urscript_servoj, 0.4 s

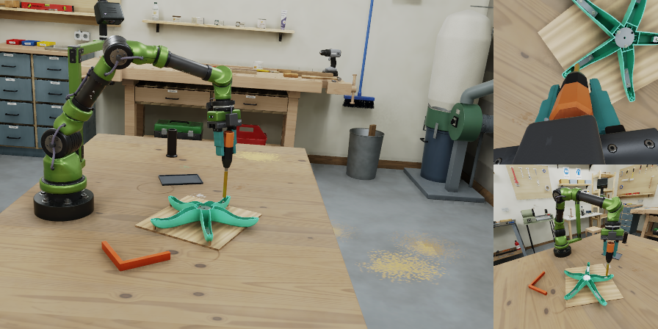R joints 10 28 34 84 -50 83 52, 470 80 198, 12 -13 -98, -74 -67 0, 36. Camera 527 -1404 626, 1 95 -30, 100 2 7
servoj([0.1826, 0.4879, 0.5949, 1.4682, -0.8730, 1.4495, 0.9114])
rq_move(158)

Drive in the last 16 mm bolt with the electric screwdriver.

servoj([0.1779, 0.4893, 0.5945, 1.4912, -0.8688, 1.4228, 0.9372])
rq_move(185)
